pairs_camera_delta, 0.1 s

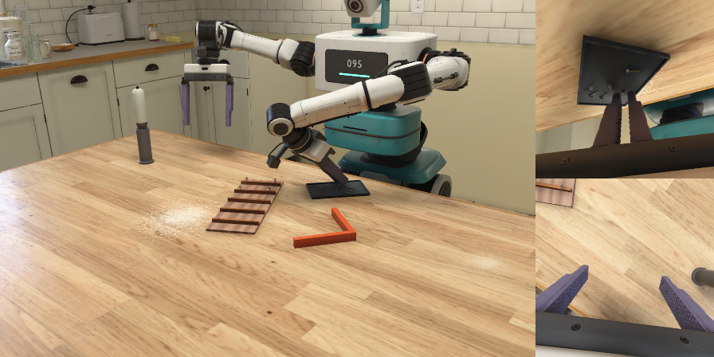R -178 -167 1557, -2 99 13, -97 -5 22, 117. L 187 0 1374, 62 53 59, -52 -28 80, 11. Base. Camera 1275, -3 -94 -35

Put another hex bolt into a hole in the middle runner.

R: position x=+0 y=+0 z=-1 | L: position x=-1 y=+2 z=+1 | base forward=+0 left=+0 turn_left=+0.0
